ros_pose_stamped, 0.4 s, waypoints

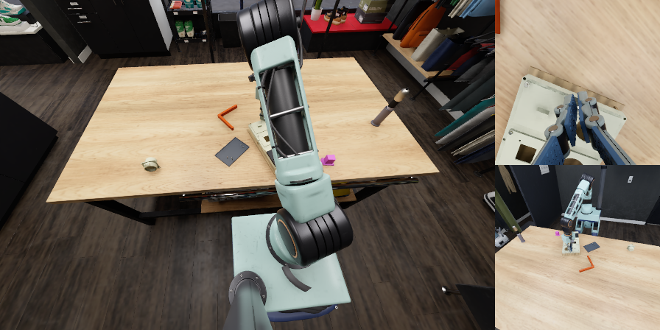R 610 -9 830, -1 0 -100, 85 -52 0, 5. Base. Camera -14 129 1427, 50 -5 -87, -9 -100 0
pose: {position: {x: 0.6100, y: -0.0091, z: 0.8300}, orientation: {x: -0.873, y: -0.488, z: 0.003, w: 0.000}}
gripper: {position: 0.0051}
base: {forward: 0.0000, left: 0.0000, turn_left: 0.000}

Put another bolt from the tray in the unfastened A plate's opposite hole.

pose: {position: {x: 0.6117, y: -0.0091, z: 0.8307}, orientation: {x: -0.873, y: -0.488, z: 0.000, w: 0.000}}
gripper: {position: 0.0000}
base: {forward: 0.0000, left: 0.0004, turn_left: 0.000}
